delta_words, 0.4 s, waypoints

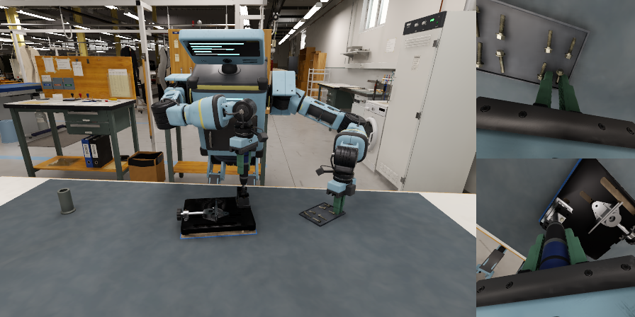R 24 342 856, 0 100 0, -56 0 -83, 31. L 374 496 842, 0 100 -1, 78 0 62, 12. Base. Camera 1271, 0 33 94, 100 -1 0

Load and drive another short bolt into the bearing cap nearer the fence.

R down 5 tipaway 0 close 31 L down 3 B500500500
